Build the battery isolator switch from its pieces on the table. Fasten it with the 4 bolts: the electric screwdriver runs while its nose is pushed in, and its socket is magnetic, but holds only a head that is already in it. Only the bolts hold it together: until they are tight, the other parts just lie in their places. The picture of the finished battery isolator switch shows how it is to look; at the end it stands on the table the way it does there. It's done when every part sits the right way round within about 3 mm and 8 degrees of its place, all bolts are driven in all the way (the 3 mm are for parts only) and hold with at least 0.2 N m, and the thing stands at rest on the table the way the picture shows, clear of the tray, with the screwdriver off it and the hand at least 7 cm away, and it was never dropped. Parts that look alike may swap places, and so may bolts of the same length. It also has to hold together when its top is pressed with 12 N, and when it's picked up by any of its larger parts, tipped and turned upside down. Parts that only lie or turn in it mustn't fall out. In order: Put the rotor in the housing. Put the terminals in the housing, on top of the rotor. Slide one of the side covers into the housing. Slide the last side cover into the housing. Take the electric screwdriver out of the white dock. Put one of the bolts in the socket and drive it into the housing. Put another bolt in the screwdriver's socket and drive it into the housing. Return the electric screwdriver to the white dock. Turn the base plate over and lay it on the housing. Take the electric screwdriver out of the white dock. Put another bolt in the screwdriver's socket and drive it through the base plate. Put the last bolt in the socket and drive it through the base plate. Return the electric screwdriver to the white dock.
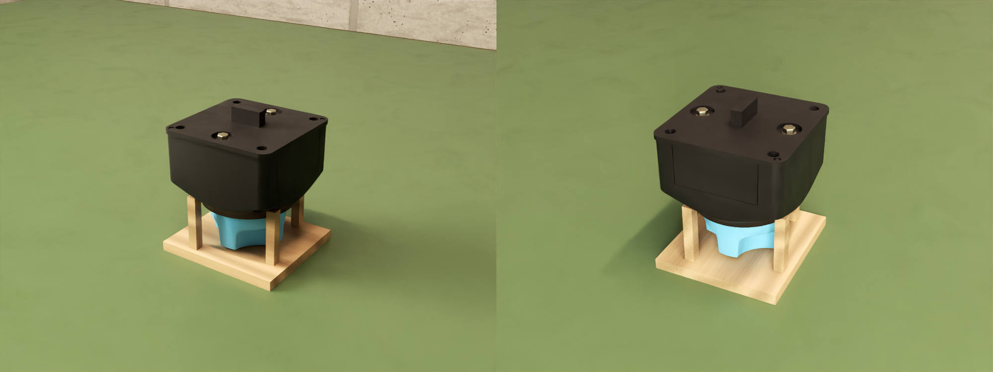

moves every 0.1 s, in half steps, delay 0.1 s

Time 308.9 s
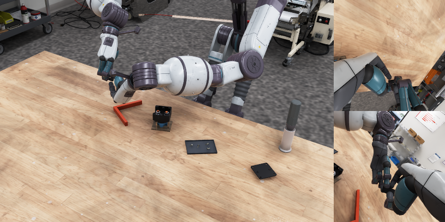C534 R445686582484598487488485402005t524540633i527575635m509555587e417619722 L452686579456505590514402512004t521459653i524425655m509446593e580672588

Rm500500501
Rt500501500
hold
Rm500500502
Ri500500499 Lt500499500i500502500
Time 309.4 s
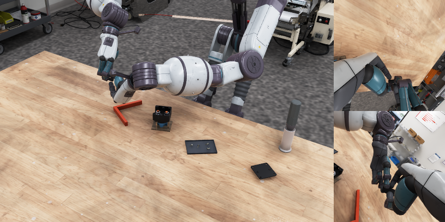C534 R445686582484598487488485402005t524540633i526575635m509555588e417619722 L452687579456505590514402512004t521459653i524425655m509446593e580673588

Lt500496500i500505500
Rm500500501
Ri500499500 Li501505500
Rt500502499i500498500m500500499 Lt501497500i501505500
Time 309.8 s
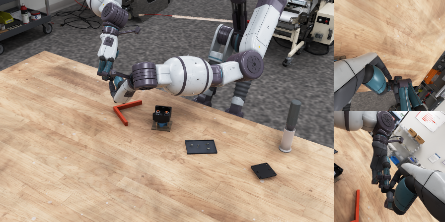C534 R445686582484598487488485402005t524540633i527576635m509555589e417619722 L452687579456505590514402512000t521457653i524428655m509446593e580673588

Rt500503498i500497499m500500496 Lt500497500i500505500
Lt500497501i500505500
Rt501502499m500500496 Lt500497500i500500499
Ri500498499 Lt500496500
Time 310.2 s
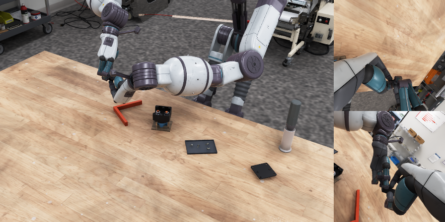C534 R445686582484598487488485402005t524540633i526576635m509555587e417619722 L452687579456505590514402512000t521454653i524432656m509446593e580673588

Lt500496498i501506498
Rt501503499 Lt501490496i502512496m500500496
Lt502484494i503517494
Rm500500499 Lt502482494m500500496
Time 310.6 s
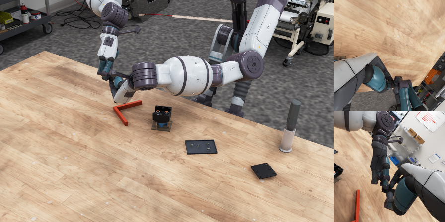C534 R445686582484598487488485402005t524540633i527575635m509555585e417619722 L452687579456505590514402512000t521453653i525435655m509446593e580673588

Rt501504499i501497499 Lm500500496
Rt500503499i500498499m500500498 Lm500500496
Rt500501500i500499500m500500499 Lt502483494m500500496
Rt500499500i499500500m500500501 Lm500500496
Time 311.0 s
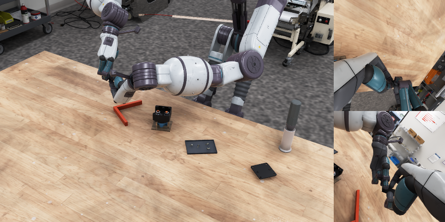C534 R445685582484598487488485402005t524540633i527575635m509555584e417619722 L452687579456505590514402512000t521453653i525437655m509446587e580673588

Ri500501500 Lm500500496
Rt500498500 Lm500500496
Ri500502500 Lm500500497
Rt500496500i499504500 Li502514495m500499497
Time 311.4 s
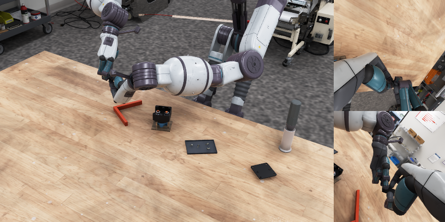C534 R445685582484598487488485402005t524540633i527576634m509555584e417619722 L452687579456505590514402512000t521453653i525437655m509445581e580673588

Rt500494500i499508501m500500502
Ri498509501m500500505
Ri498509502m500500506
R498500500i498508502m500500506
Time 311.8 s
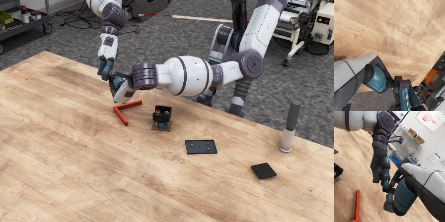C534 R445686582484598487488485402012t524535633i526579634m509555585e417619722 L452687579456505590514402512000t521453653i525437655m509445579e580673588

Ri500502501 Lt503483494
Ri500498500
hold
Ri500497499m500500501
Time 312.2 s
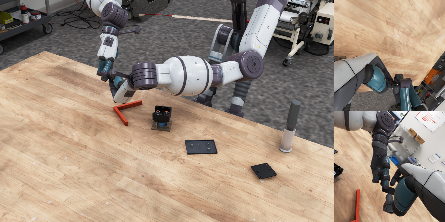C534 R445686582484598487488485402017t524533633i525586636m509554592e417619723 L452687579456505590514402512000t521453653i525437655m509444579e580673588

Ri500499500
Ri500499500
hold
hold
Li502513495
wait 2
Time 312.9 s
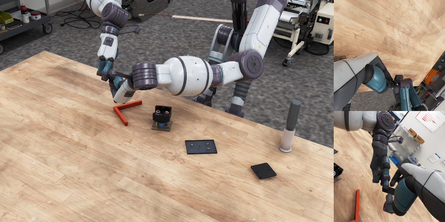C534 R445686582484598487488485402016t524533633i525584635m509554593e417619723 L452687579456505590514402512000t521453653i525437655m509444579e580673588

Lt503482494
hold
R498500500 L500500498
R494498500 L502500494
R488494502 L506500488
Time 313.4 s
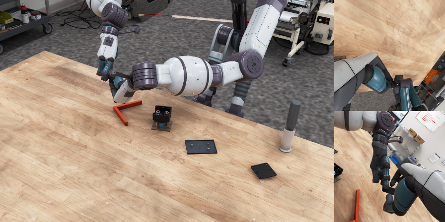C534 R444686582484598487488485402016t524533633i525584635m509554593e417619723 L452687578456505590514402512000t521454653i525438654m509444579e580673588

R482492502 L512502482498502502500t504482494
R476490505e498486508 L516502480494506504500i502512496
R470488505 L520500478488512510500
R474492505502504498500 L526500479480518516500
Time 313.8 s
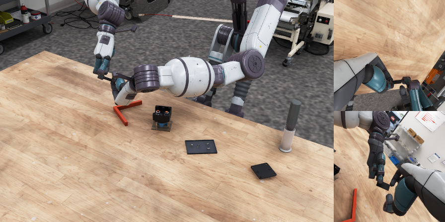C534 R441684583484598487488485402016t524533633i525584635m509554593e417618724 L454687575458506591516402514000t521454653i525437655m509444579e581672587

R490498502504510494500 L532504483471526525500t503482494
R512508496508516490500 L538506487465534529500
R534520491510520486500 L542506489463538533500
R546528487510524484500 L542508491463538533500t504482494
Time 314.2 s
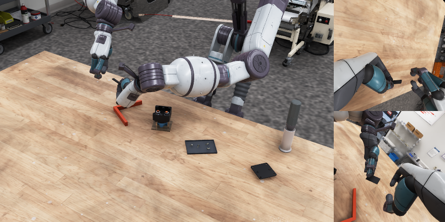C534 R440684583489599492480490403016t524533633i525584635m509554593e417617723 L462688572475521595537412529000t521453653i525436655m509444579e585670585

R548528487510522484500 L540508493461538535500
R538522491508518488500e505508462 L540506493461538533500
R528514495506512492500 L540506495463536533500e542504487
R518508498504508494500 L538508497465536531500
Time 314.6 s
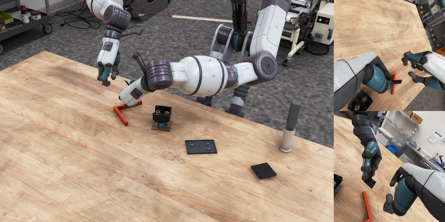C534 R449690581498600499465498406016t524533633i525584635m509554593e418620715 L471691570493543590565434537000t521453653i525436655m509444579e592672582

L540506497463536533500
L542508497463538533500
L544506495461538533500
L544506497461540535500
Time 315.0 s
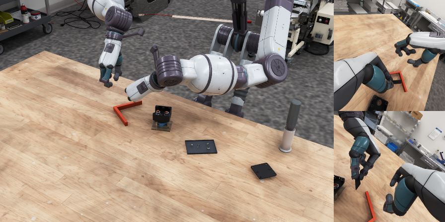C534 R451690581500600500463500407016t524533633i525584635m509554593e418620713 L479693569502563578585458532000t521453653i525436655m509444579e602673581

L544508499463538535500
L542512499465536531500
L536518499471532527500
L528522499476524521500
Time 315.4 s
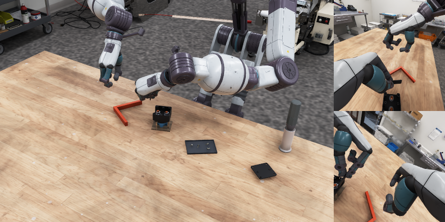C534 R451690581500600500463500407016t524533633i525584635m509554593e418620713 L489696567502585553599490512000t521453653i525436655m509444579e613677581

L518528502486516512500
L510528500492508508500
L504530500498504502500
L502526498
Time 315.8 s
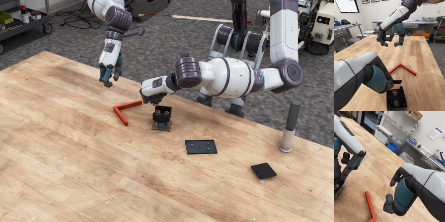C534 R451690581500600500463500407016t524533633i525584635m509554593e418620713 L492702567499589545600500503000t521453653i525436655m509444579e619680583

L500518500
L500512500
hold
hold
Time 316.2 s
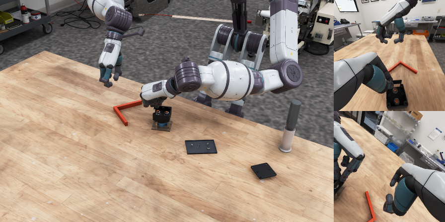C534 R451690581500600500463500407016t524533633i525584635m509554593e418620713 L492705567500589545600499502000t521453653i525436655m509444579e619681584

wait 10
Li502513495
Lt505482493
hold
Li502512496
Li502511496
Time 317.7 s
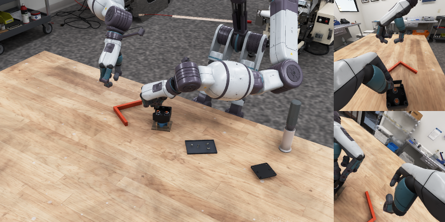C534 R451690581500600500463500407016t524533633i525584635m509554593e418620713 L492705567500589545600499503000t522454653i525437654m509444579e619681584

hold
hold
hold
hold
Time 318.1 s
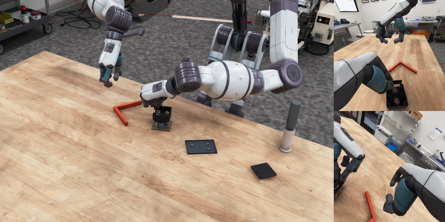C534 R451690581500600500463500407016t524533633i525584635m509554593e418620713 L492705567500589545600499503000t522453653i526437655m509444579e619681584

hold
hold
hold
hold
hold
hold
hold
hold
hold
hold
hold
hold
hold
Lt505481493
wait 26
L500502500498500500500
L500504500
L500506502496498500500
L498510500494498500500
L496510500494498498500
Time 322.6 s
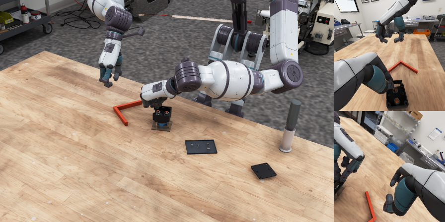C534 R451690581500600500463500407016t524533633i525584635m509554593e418620713 L492706567499590543600499503000t522453653i526437655m509444579e620681584

L496508500496498498500
L498504500
hold
hold
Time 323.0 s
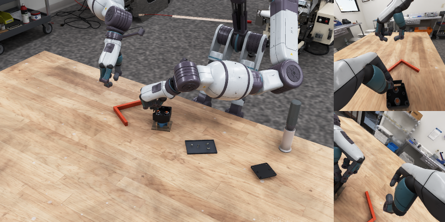C534 R451690581500600500463500407016t524533633i525584635m509554593e418620713 L491708567500591541600498504000t522453653i526437655m509444579e620682585

L500500500
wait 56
L500502500500498498500
hold
hold
hold
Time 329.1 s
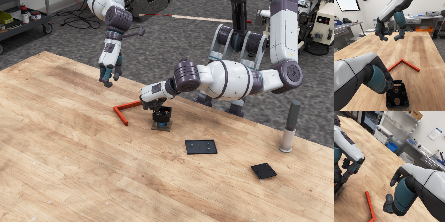C534 R451690581500600500463500407016t524533633i525584635m509554593e418620713 L491708567500591541600497505000t522453653i526437655m509444579e620682585

hold
L498502500
hold
L498502500502500500500
L500502500
L502502500
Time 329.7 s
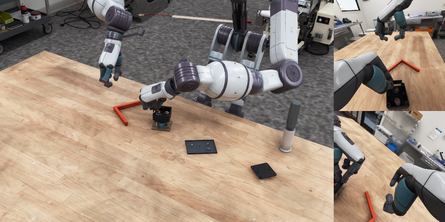C534 R451690581500600500463500407016t524533633i525584635m509554593e418620713 L491709567500591541600497505000t522453653i526437655m509444579e620682585

L502502500502500500500
hold
L498502498504500498500
L498504498
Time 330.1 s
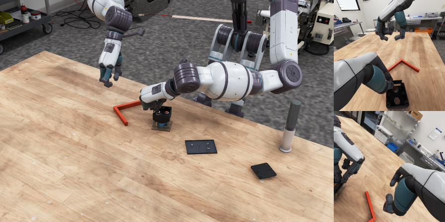C534 R451690581500600500463500407016t524533633i525584635m509554593e418620713 L491709567500591542600497505000t522453653i526437655m509444579e620682585

L498504500504500500500
hold
L502500500504500500500
hold
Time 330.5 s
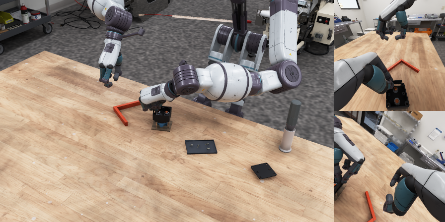C534 R451690581500600500463500407016t524533633i525584635m509554593e418620713 L491710567501590545600497505000t522453653i526437655m509444579e619682585

L502502498504500498500
hold
hold
hold
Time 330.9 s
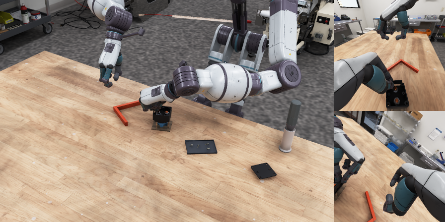C534 R451690581500600500463500407016t524533633i525584635m509554593e418620713 L491710567501588547600496505000t522453653i526437655m509444579e618682585

L500500500
hold
hold
hold
